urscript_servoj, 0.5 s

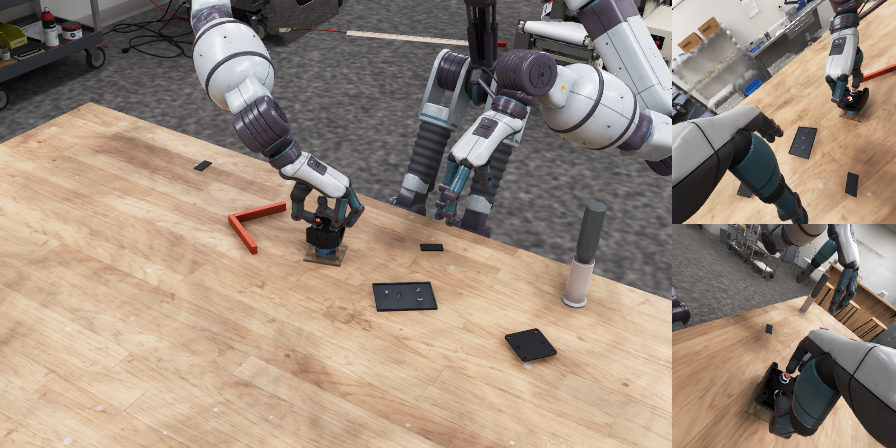R joints 103 30 -103 84 121 -53 -69, 683 8 834, -4 0 -100, -30 95 1, 27, tips 24 26 134, 25 90 136, 9 56 79. L joints 35 45 -14 132 36 -88 29, 585 255 934, 0 0 -100, -99 17 0, 119, tips 21 14 152, 30 -130 154, 6 -130 154. Torso joints 479. Base. Camera 1772 676 1699, -71 -42 -56, -52 85 3
servoj([1.8001, 0.5243, -1.8053, 1.4626, 2.1132, -0.9322, -1.2076]) # right
rq_move(197) # right
set_thumb([0.024, 0.026, 0.134]) # right
set_index([0.025, 0.090, 0.136]) # right
set_middle([0.009, 0.056, 0.079]) # right
servoj([0.6183, 0.7874, -0.2431, 2.3049, 0.6321, -1.5298, 0.5081]) # left
rq_move(0) # left
set_thumb([0.021, 0.014, 0.152]) # left
set_index([0.030, -0.130, 0.154]) # left
set_middle([0.006, -0.130, 0.154]) # left
set_torso([0.479])
set_base([0.000, 0.000, 0.0000])

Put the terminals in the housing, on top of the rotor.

servoj([1.7814, 0.5212, -1.7997, 1.4519, 2.1048, -0.9281, -1.2281]) # right
rq_move(230) # right
set_thumb([0.025, 0.040, 0.130]) # right
set_index([0.027, 0.076, 0.131]) # right
servoj([0.6185, 0.7873, -0.2433, 2.3037, 0.6324, -1.5291, 0.5076]) # left
set_base([0.000, 0.000, 0.0003])
